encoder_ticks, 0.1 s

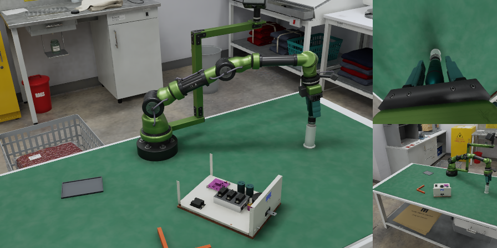R joints -62 59 0 31 -28 94 145, 299 556 161, 9 16 -98, 93 -37 2, 52. Camera 1417 -569 905, -79 40 -46, 47 88 -4
1346,2724,2045,2402,1729,3122,3698,52

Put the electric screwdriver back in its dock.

1351,2684,2052,2451,1743,3089,3710,52
